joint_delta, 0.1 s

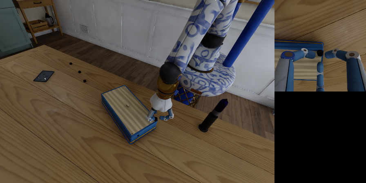R joints 8 38 -5 114 6 28 -56, 469 -89 86, 0 0 -100, 79 62 0, 28, tips 0 -22 132, 19 11 133, -19 11 133. Torso joints 564. Base. Camera 851 -33 577, -67 -30 -68, -48 87 9

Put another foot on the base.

R499480497500496521502501t500500500i500500500m500500500
